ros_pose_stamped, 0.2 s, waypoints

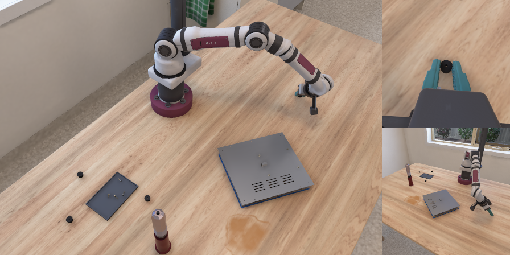R 398 341 32, -35 50 -79, 83 56 0, 18. Camera 638 -694 986, -39 50 -77, 78 62 1
pose: {position: {x: 0.3976, y: 0.3410, z: 0.0320}, orientation: {x: -0.443, y: -0.836, z: -0.150, w: 0.287}}
gripper: {position: 0.0182}

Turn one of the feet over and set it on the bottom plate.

pose: {position: {x: 0.3976, y: 0.3410, z: 0.0300}, orientation: {x: -0.418, y: -0.902, z: -0.042, w: 0.102}}
gripper: {position: 0.0001}
